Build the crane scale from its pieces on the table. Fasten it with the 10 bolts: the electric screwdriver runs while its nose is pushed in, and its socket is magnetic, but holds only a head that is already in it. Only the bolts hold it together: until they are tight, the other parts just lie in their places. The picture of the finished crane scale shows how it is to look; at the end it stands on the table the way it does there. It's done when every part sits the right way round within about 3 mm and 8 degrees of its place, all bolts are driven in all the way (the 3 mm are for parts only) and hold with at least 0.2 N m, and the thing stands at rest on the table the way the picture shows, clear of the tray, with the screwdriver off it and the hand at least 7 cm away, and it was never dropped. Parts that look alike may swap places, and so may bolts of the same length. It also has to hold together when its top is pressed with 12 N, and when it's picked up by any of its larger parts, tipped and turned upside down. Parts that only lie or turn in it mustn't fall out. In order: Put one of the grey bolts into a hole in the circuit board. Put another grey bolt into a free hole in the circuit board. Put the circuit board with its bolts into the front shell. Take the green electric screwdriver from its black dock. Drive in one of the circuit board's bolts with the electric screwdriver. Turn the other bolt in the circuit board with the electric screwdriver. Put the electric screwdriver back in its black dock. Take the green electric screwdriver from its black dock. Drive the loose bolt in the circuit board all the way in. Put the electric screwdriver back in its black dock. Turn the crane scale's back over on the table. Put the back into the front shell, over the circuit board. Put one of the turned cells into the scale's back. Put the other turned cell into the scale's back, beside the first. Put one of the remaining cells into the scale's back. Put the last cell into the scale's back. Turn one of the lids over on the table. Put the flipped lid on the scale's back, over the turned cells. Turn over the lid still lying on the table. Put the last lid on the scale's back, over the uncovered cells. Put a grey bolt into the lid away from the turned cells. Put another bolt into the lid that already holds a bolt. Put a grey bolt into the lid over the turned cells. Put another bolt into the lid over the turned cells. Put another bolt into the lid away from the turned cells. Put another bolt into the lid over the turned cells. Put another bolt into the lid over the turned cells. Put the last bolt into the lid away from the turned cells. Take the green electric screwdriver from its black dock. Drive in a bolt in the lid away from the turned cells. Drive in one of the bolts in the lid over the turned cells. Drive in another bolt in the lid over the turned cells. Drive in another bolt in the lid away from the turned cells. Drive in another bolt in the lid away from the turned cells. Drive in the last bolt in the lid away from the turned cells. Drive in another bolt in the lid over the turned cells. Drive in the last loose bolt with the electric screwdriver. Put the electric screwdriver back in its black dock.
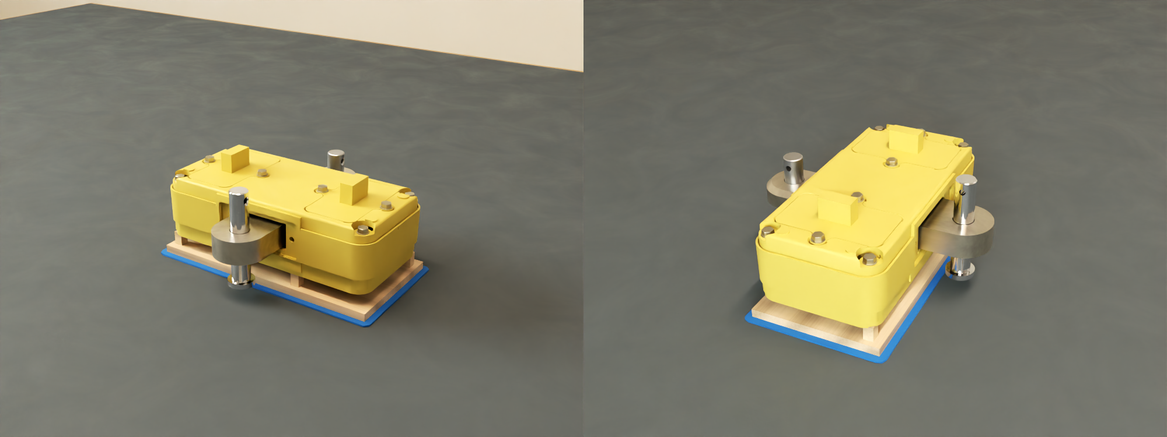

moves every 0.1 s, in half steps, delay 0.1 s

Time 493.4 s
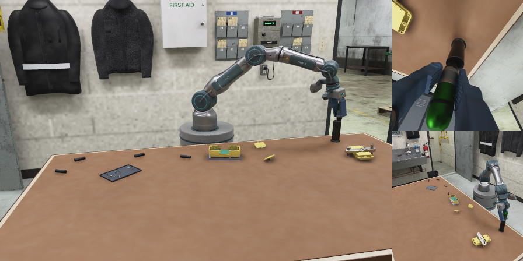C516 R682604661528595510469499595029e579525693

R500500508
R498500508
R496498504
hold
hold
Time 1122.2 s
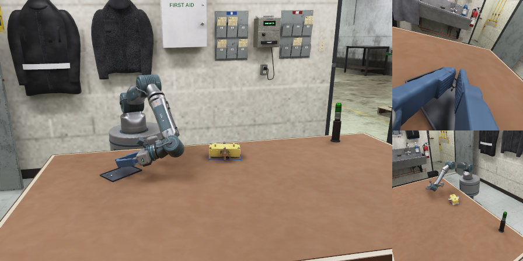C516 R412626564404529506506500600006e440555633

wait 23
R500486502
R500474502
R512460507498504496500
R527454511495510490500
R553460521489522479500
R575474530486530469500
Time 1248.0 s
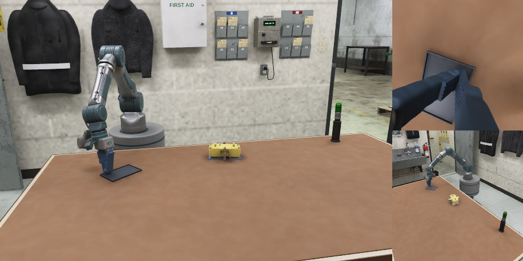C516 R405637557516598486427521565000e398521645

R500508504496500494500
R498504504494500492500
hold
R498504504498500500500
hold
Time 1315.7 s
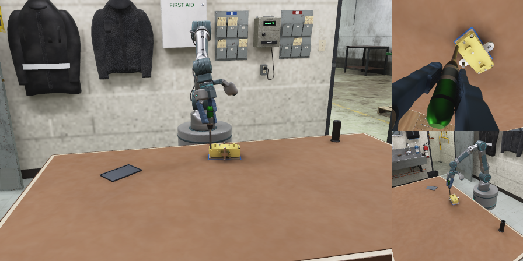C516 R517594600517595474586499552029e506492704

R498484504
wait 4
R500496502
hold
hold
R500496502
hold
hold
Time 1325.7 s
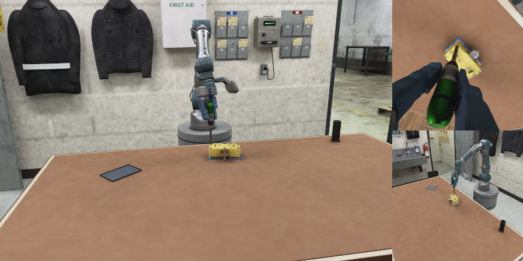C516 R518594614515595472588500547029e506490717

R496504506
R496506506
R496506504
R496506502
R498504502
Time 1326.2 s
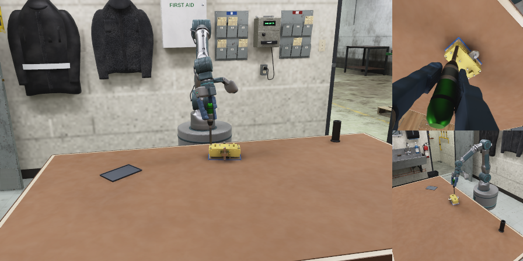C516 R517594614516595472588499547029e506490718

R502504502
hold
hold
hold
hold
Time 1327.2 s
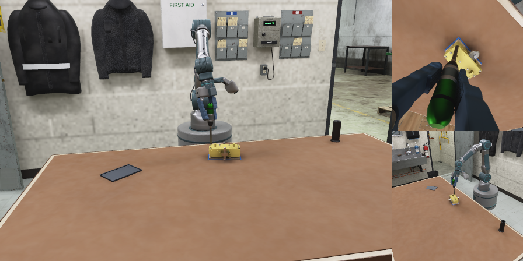C516 R518594614515595472588499547029e506490717

R498508504
R500508504
R500510504
hold
hold
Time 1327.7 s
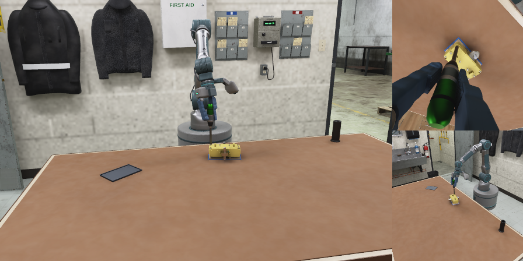C516 R518595614515595472588499547029e506490717

hold
R500510504
hold
hold
hold
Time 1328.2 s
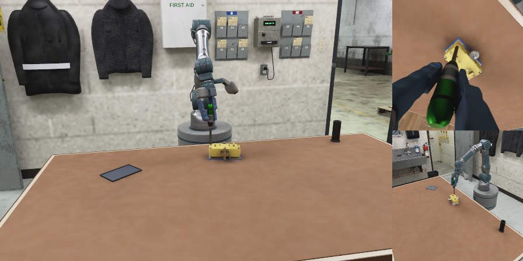C516 R518595614516595472588499547029e506490716

hold
hold
R500510504
hold
hold
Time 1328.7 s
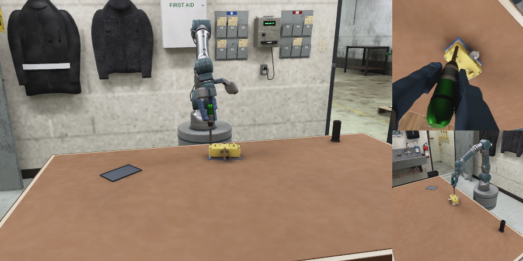C516 R518595614516595472588499547029e506490716

hold
hold
hold
hold
hold
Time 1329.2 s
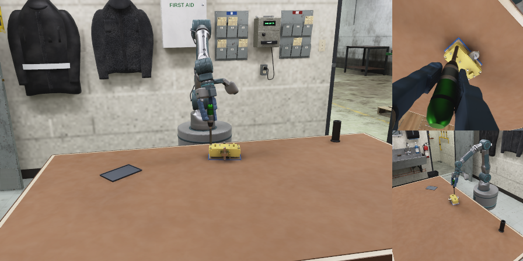C516 R518596614515595472588499547029e506490716

R498510502
hold
hold
R500510504
hold
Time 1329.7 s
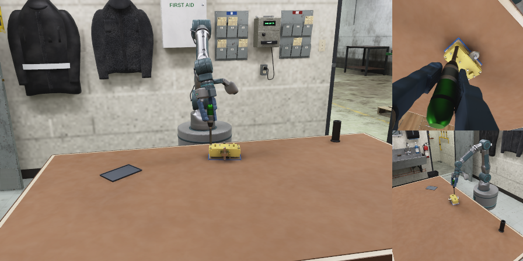C516 R517596614516595473588499547029e506490716

hold
hold
hold
hold
hold
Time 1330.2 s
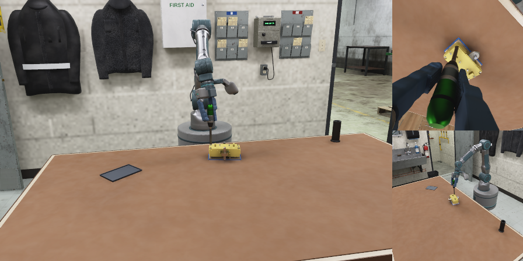C516 R518596614516595472588499547029e506490716

hold
hold
hold
hold
R498510502
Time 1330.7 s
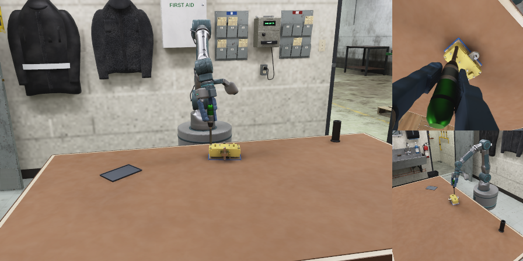C516 R518596614516595473588499548029e506490716

hold
hold
R500510504
hold
hold
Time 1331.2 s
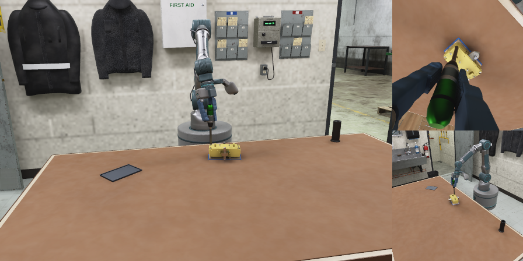C516 R518596614516595472588499547029e506490716

hold
hold
hold
hold
hold
hold
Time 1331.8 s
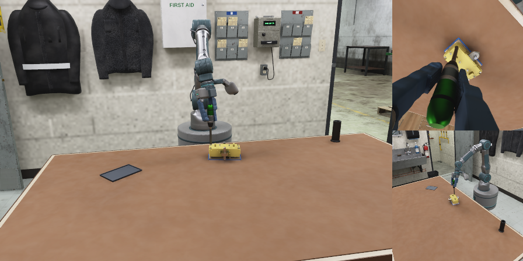C516 R518596614516595472588499547029e506490716

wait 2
R500506504502498500500
R500504504502494500500
R500500504502492500500
R500498504502492500500
hold
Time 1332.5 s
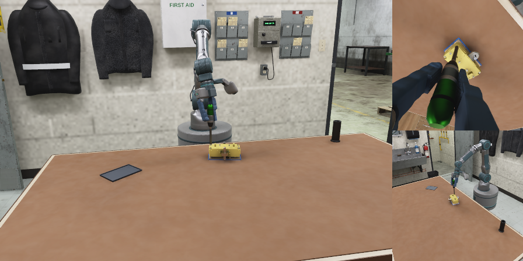C516 R518596614516595473587499549029e506490716

hold
hold
hold
hold
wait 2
R498502504
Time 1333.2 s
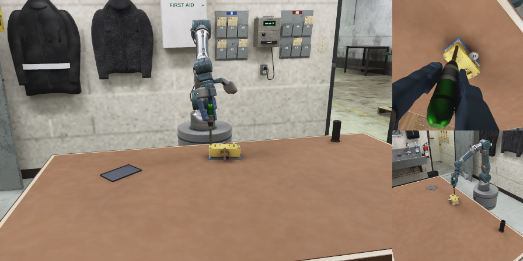C516 R518595614517595474586499552029e506490716

R498490504
R498478504
R498476504500500502500
hold
hold
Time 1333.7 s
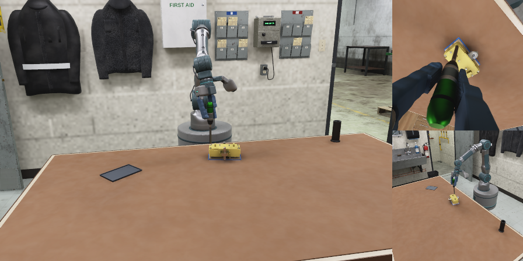C516 R517592614517595474586499552029e506490717

hold
hold
hold
hold
R500492502
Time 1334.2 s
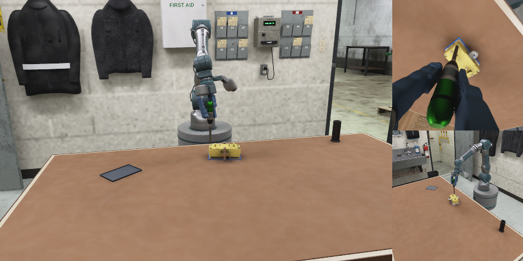C516 R517592614517595474586499552029e506490718

R500486504
R504476500
R510468497500498500500
R525468489500494500500
R541476480500488500500
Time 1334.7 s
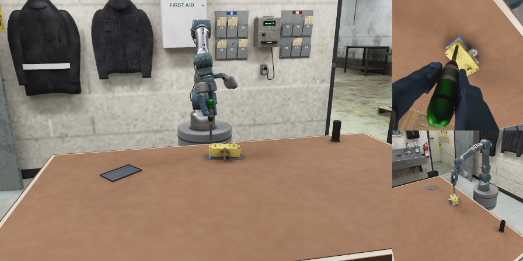C516 R518588614517595474585499552029e506490719

R555486475500484500500
R568492471500482500500
R572496472500482500500
R572498470500482498500
R568500467500480498500
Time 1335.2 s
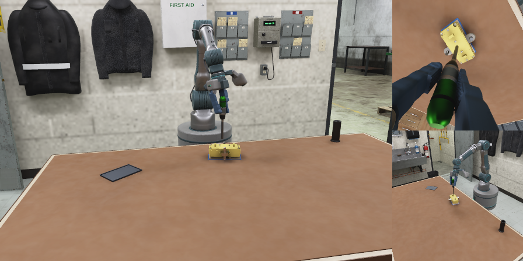C516 R533585607519595477578500563029e508491711

R564498469500482498500
R553498477498486500500
R537496486498490500500
R520494495498494498500
hold
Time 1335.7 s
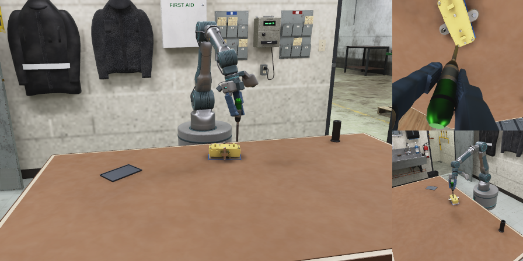C516 R548586600522596480568499573029e512493700

hold
hold
hold
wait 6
R500498502
R500502504
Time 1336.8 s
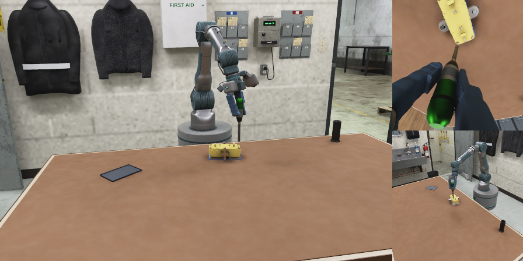C516 R549586600523595480567499574029e512493700

R500504504
R498504506
R498506506
R500506504
R500506502
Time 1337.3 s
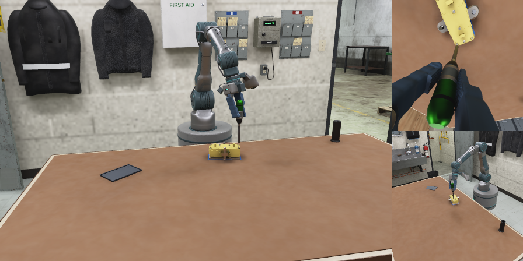C516 R549588600523595480567499574029e512493700

R500506504
R498506504
R498504504
R498506504
R498506504
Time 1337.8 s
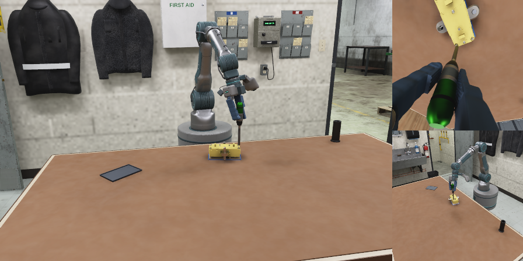C516 R549591600523595480567499574029e512494699

R498506502
R498502502
R500502502
R500500502
R500500502
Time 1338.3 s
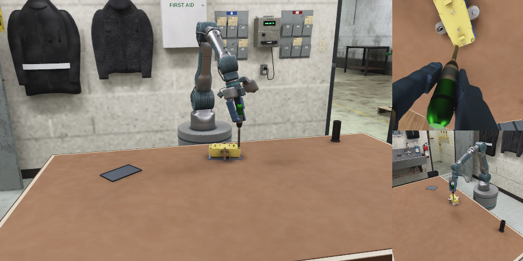C516 R549593600523595480567499574029e513494698

R500500502
R500502502
R500496502
hold
hold
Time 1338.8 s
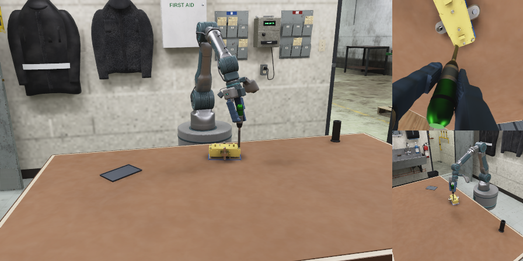C516 R549593600523595480567499574029e513494698

hold
hold
hold
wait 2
R498498502
R498500500
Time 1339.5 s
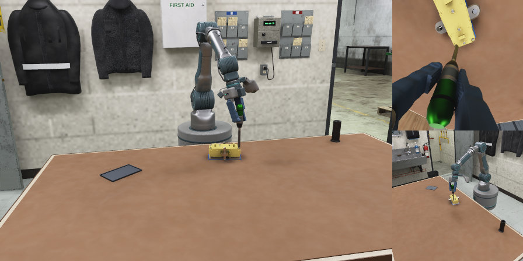C516 R549593600523595480567499574029e513494698

hold
hold
R498500500
hold
R498498500
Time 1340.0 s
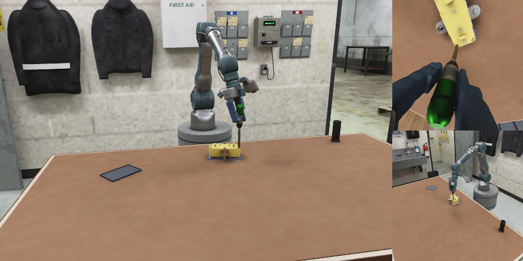C516 R549593599523595480567499574029e513494697

R500498500
hold
R500498502
hold
hold
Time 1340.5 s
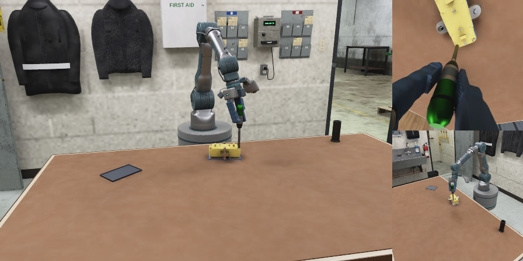C516 R549594599523595481567499574029e513494697

hold
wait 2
R500502502
R500508502
R500512502
R498512502
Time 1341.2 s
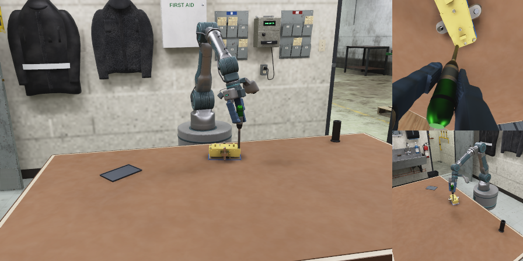C516 R549594599523595480567499574029e513494697

hold
hold
R500508502
hold
hold
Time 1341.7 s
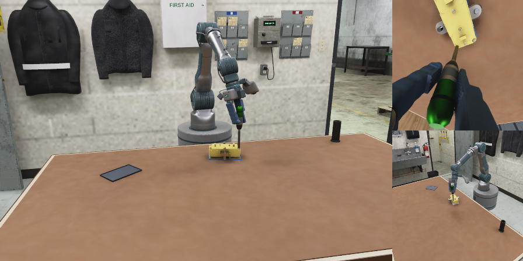C516 R549595599523595480567499574029e513495696

R500510502
hold
hold
hold
hold
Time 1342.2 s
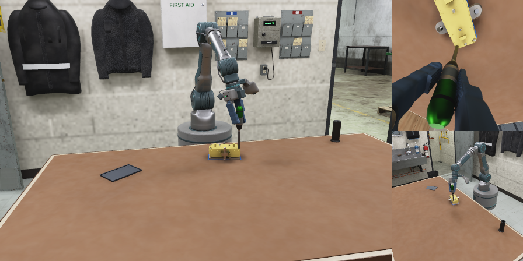C516 R549595599523595480567499574029e513495696

hold
hold
hold
hold
hold
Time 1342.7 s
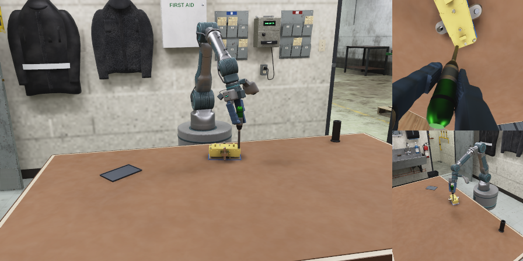C516 R549595599523595480567499574029e513495696

hold
hold
hold
R500508502
hold
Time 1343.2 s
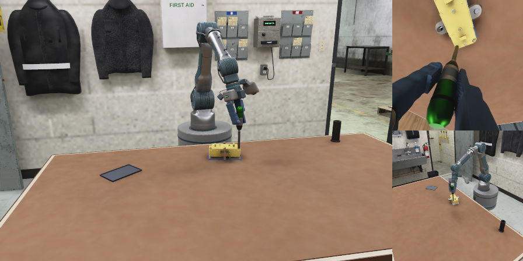C516 R549595599523595480567499574029e513495696

R500510502
hold
hold
hold
hold
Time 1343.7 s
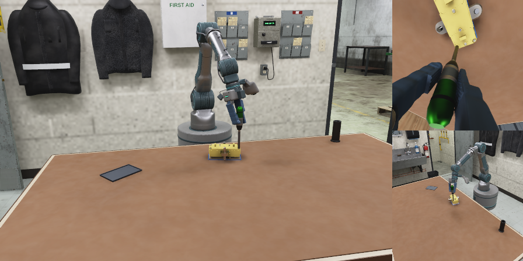C516 R549595599523595480567499574029e513495696

hold
hold
hold
R500510502
hold
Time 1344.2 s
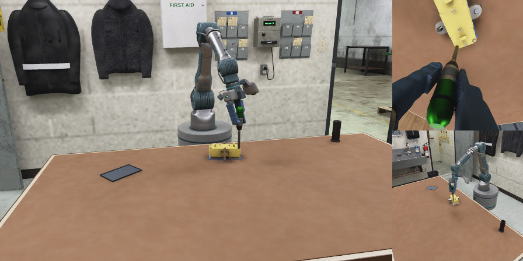C516 R549596599523595480567499574029e513495696

hold
hold
hold
hold
hold
